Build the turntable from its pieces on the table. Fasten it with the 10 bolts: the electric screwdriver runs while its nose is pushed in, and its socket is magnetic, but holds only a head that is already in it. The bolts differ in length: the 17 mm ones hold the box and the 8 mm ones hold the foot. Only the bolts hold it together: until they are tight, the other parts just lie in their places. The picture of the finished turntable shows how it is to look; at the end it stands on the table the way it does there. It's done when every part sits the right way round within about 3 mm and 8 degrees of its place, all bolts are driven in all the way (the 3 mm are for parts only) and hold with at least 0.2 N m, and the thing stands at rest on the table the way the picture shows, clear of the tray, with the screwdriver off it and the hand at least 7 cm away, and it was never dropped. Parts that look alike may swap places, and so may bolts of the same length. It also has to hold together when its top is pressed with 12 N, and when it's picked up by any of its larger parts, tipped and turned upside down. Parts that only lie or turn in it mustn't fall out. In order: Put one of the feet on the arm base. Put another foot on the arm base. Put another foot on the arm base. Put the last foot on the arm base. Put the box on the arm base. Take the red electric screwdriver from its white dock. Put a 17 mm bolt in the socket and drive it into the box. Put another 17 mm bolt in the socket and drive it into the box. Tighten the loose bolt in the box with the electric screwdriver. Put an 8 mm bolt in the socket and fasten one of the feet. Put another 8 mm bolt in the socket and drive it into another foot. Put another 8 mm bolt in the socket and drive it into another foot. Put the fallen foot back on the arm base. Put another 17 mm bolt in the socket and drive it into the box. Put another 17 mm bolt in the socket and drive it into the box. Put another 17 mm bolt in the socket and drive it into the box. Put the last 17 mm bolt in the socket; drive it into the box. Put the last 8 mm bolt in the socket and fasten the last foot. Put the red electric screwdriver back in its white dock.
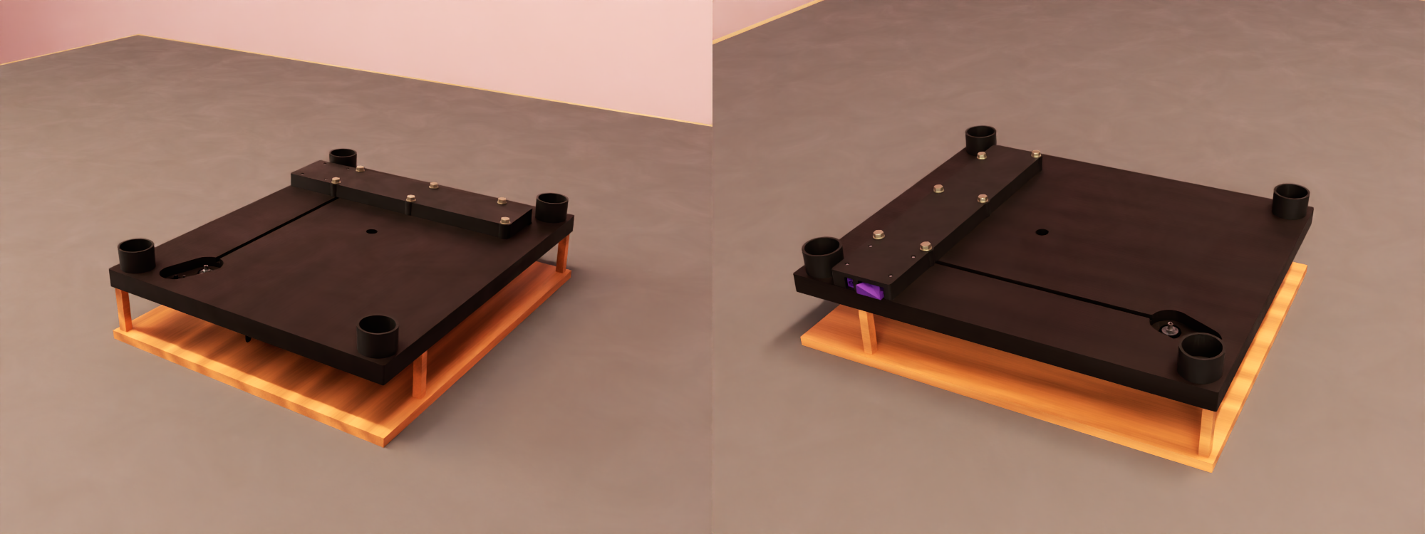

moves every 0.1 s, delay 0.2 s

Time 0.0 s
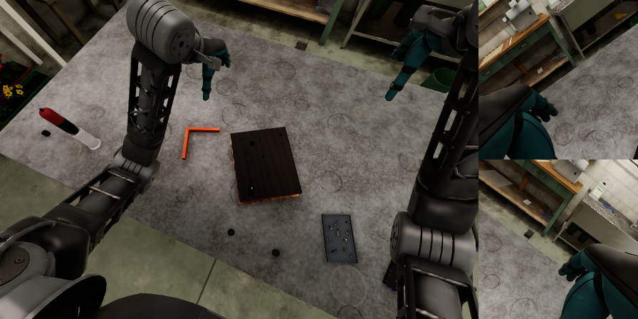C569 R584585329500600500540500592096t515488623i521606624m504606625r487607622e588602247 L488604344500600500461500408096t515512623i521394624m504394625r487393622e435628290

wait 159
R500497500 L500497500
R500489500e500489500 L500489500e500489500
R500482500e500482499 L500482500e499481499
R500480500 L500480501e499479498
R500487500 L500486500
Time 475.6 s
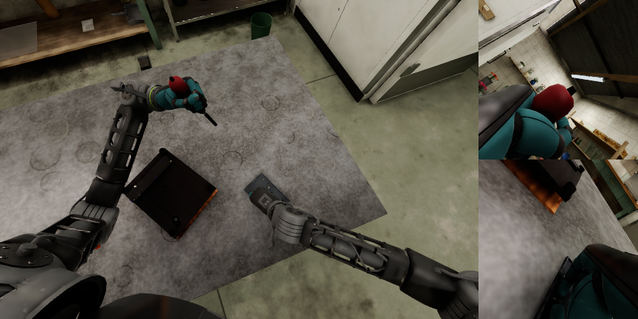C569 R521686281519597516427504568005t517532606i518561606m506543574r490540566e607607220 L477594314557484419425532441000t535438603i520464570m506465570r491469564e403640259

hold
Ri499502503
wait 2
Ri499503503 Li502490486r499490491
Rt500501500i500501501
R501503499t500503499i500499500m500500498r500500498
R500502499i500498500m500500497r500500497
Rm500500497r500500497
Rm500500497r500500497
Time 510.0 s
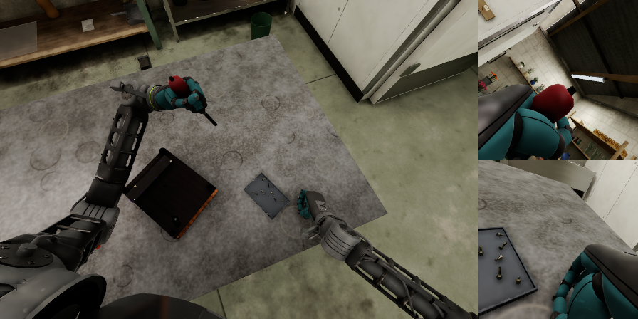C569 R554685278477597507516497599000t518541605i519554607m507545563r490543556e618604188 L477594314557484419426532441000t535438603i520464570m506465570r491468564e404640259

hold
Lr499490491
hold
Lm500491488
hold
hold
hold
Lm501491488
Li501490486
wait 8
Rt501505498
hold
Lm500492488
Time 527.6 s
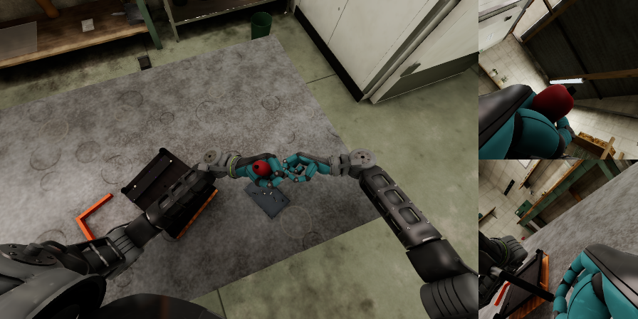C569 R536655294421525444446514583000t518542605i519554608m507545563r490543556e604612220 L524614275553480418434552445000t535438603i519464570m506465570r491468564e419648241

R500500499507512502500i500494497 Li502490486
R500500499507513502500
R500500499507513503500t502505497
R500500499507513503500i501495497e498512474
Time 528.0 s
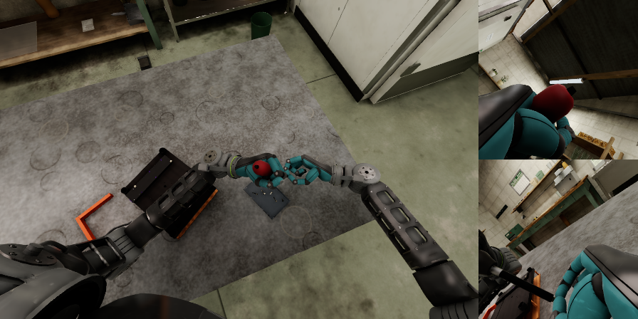C569 R536655295411528463462502592000t518542605i519554608m507545563r490543556e607614209 L524614275553480418434552445000t535438603i520464570m505465570r491468564e419648241

R500500499508513502500 Lm500491488
R500500498508512502500e492517472
R500500498507512503500 Lr499490491
R498500499507513503500e484520473
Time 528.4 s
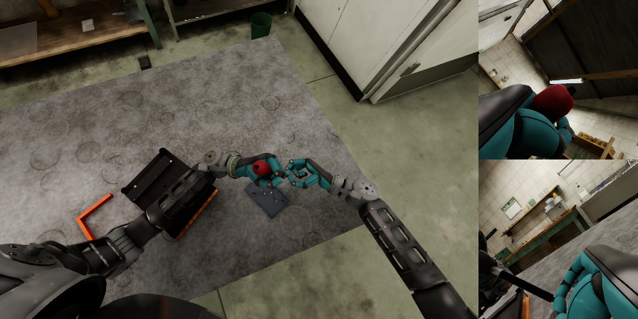C569 R536655295405528483480490597000t518541605i519554608m507545563r490543556e607619198 L524614275553480418434552445000t535438603i520464570m505465570r491468564e419648241

R499500499508513503500
R498500498508512503500
R498500499508512503500e477521476 Lm501491488
R499500500508513503500
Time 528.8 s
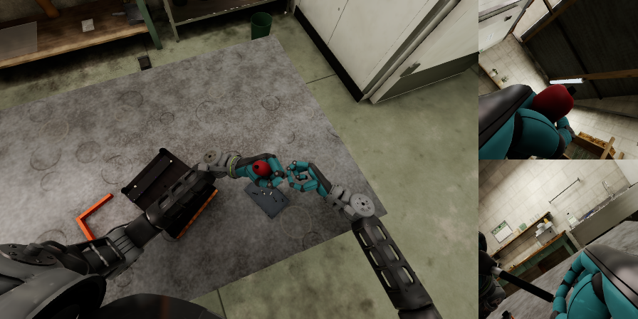C569 R536655295403524504499479598000t518541605i519554608m507545563r490543556e601627187 L524614275553480418434552445000t535438603i520464570m505465570r491469564e419648241

R498500500507513503500e469521478
R499500500507512503500e465520479
R500501499505508502500
Rt501506497
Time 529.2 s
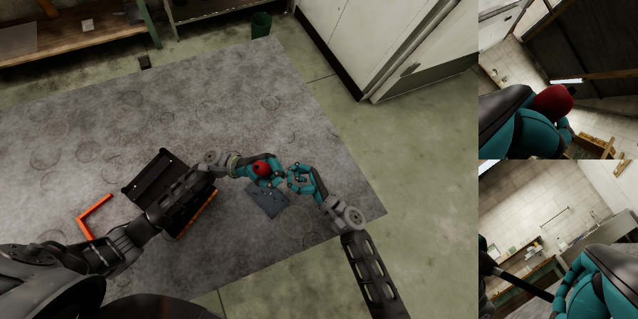C569 R536654296405519525518469593000t518541606i519553608m507545563r490543556e591635177 L524614275553480418434552445000t535438603i520464570m506465570r491469564e419648241

hold
R501499501
Lm500491488
hold
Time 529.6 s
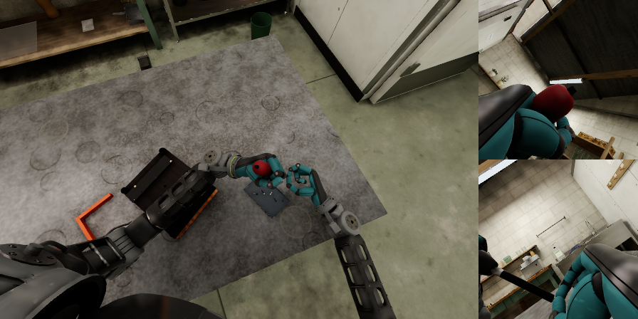C569 R536655296406517530523466591000t519541606i519553608m507545563r490543556e584638173 L524614275553480418435552445000t535438603i520464570m506465570r491469564e419648241

hold
hold
hold
hold
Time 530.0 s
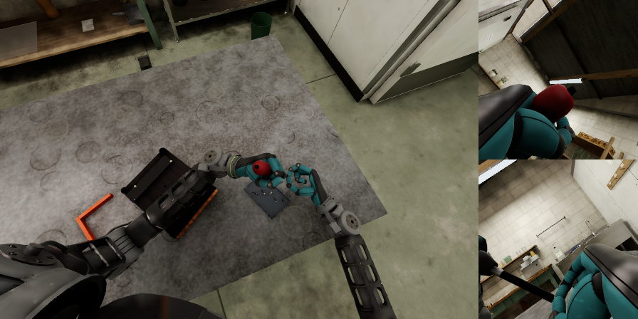C569 R536654296406517530523466591000t519541606i519553608m507545563r490543556e585638173 L524614275553480418435552445000t535438603i520464570m506465570r491469564e419648241

Li501490486
hold
R501501500
R501502500 Lm499491488
R501502501 Lr499490491
hold
R501501500
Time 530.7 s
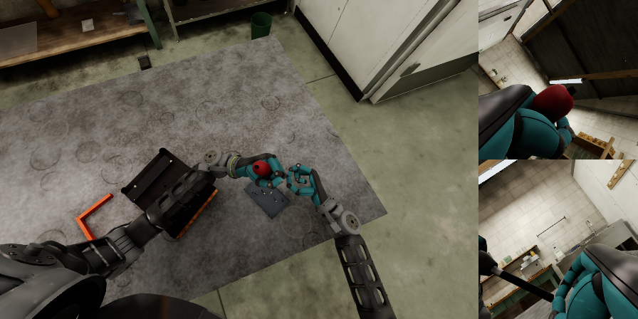C569 R536655296406517530523466591000t519541606i519553608m507545563r490543556e584638173 L524614275553480418434552445000t535438603i519464570m505465570r491469564e419648241

hold
Li502490486m501491488
hold
hold
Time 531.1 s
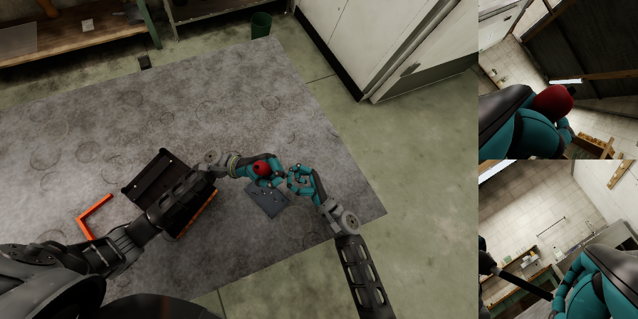C569 R536655296406517530523466591000t519541606i519553608m507545563r490543556e584638173 L524614275553480418434552445000t535438603i519464570m505465570r491469564e419648241

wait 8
Rt500506496
hold
hold
hold
hold
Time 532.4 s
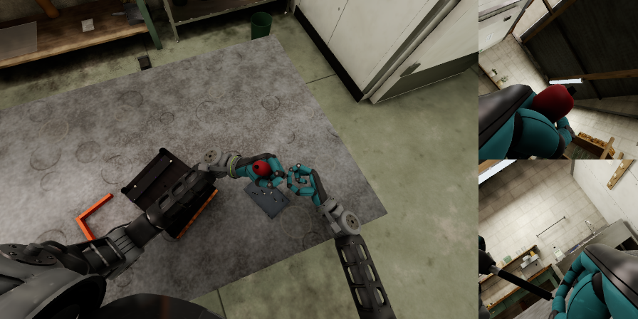C569 R537655296406517530523466591000t518542606i519553608m507545563r490543556e584638173 L524614275553480418435552445000t535438603i520464570m505465570r491469564e419648241

hold
hold
hold
hold
Lm500491489
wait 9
Rt500506496
Lm499492488
hold
hold
hold
Lm500491488
hold
hold
hold
Rt500503498i500497499 Lm501491488
Rt501500500i500499500
Rt500498500i500502500
Rt500495500i499505500
Rt500491501i499509500m500500502r500499502
Rt500492501m500499506r500499505
Rr500499506
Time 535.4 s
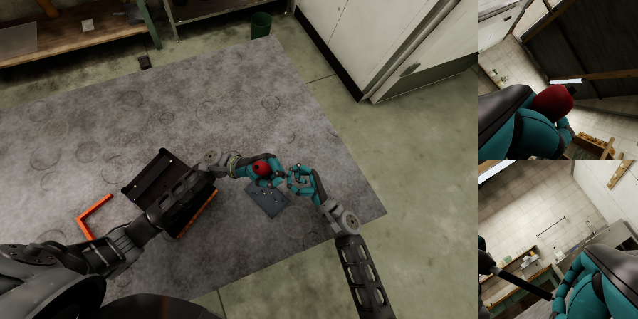C569 R536655296406517530523466591000t518540606i519556608m507545563r490543556e584638173 L524614275553480418435552445000t535438603i520464570m506465570r491469564e419648241

Rm500500506r500499506
Rm500500506r500499505
Rr500499504
R501500500 L499498500
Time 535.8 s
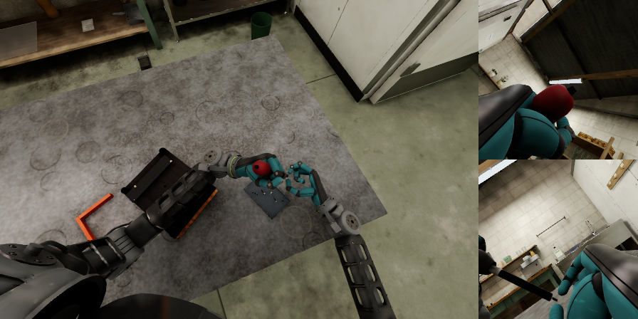C569 R536655296406517530523466591006t518532607i518563608m507544569r490541562e584638173 L524614275553480418435552445000t535438603i520464570m506465570r491469564e419648241

R504499500 L498496500m500491488
R508499498m500500501 L496493499
R512498496 L495489498
R507499496498499497500 L492491499500499502500
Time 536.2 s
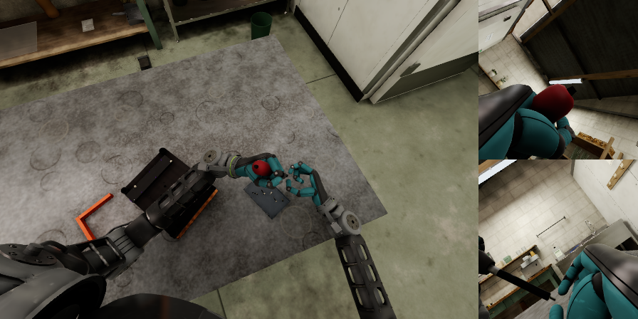C569 R537655296406517530523466591007t518532607i518563608m507544573r490540566e585638173 L523613275553480418435552445000t535438603i520464570m506465570r491469564e419648241

R495502499494495492500 L488497502499497504500e482497498
R481505502492492489500 L482503504498495507500
R471507503492491488500 L477505504497493510500
R463508502493491487500 L472505503496492511500
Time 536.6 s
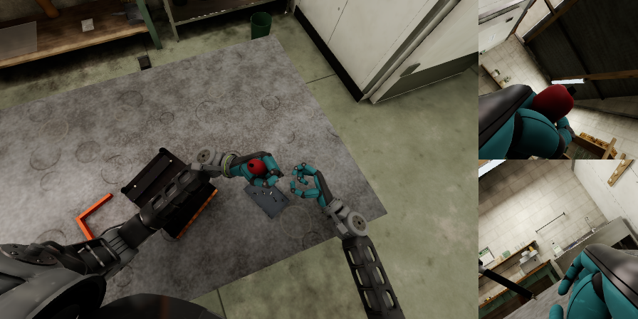C569 R539655294406523526518468593007t518532607i518563608m507543574r490540566e590635173 L520610275555481419434550443000t535438603i520464570m506465570r491469564e414647240

R460506501493492487500 L470505502495492512500
R461503501493492487500 L471504504495493511500
R462502501494492486500 L473504505495493511500
R463502501495492487500e517470549 L475504505495493511500
